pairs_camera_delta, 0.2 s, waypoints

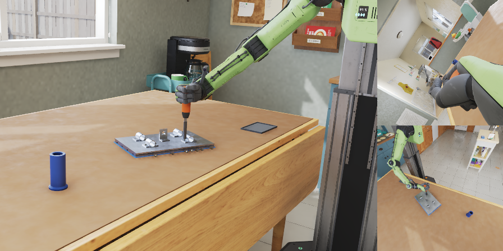R 19 -102 1465, 34 23 -91, -94 5 -33, 0, tips 35 64 102, 20 38 68, 5 37 67, -10 34 61. Base. Camera 466, 5 -97 -25

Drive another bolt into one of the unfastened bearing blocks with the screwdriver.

position x=+0 y=+6 z=+0 rotation rx=-0.2 ry=+0.7 rz=+0.0 thumb thumb_x=-1 thumb_y=+1 thumb_z=+0 index index_x=+2 index_y=+9 index_z=-10 middle middle_x=+0 middle_y=+9 middle_z=-11 ring ring_x=+0 ring_y=+8 ring_z=-6 | base forward=+0 left=+0 turn_left=+0.0
